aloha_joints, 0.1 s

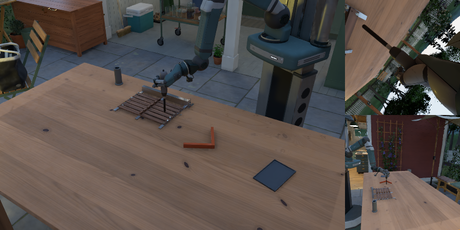R joints 9 51 119 -69 -89, 661 -124 216, 68 -71 -16, 71 70 -10, 0, tips 35 62 104, 19 36 70, 5 35 71. Torso joints 710. Base. Camera 1239 1015 880, -43 -71 -55, -85 52 -1
[0.149, 0.887, 2.078, -1.202, -1.553, 0.00, 0.035, 0.062, 0.104, 0.019, 0.036, 0.070, 0.005, 0.035, 0.071, 0.710, 0.000, 0.000, 0.000]

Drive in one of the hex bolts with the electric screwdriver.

[0.147, 0.959, 2.040, -1.234, -1.550, 0.00, 0.034, 0.064, 0.103, 0.020, 0.046, 0.058, 0.005, 0.044, 0.056, 0.711, 0.000, 0.000, 0.000]
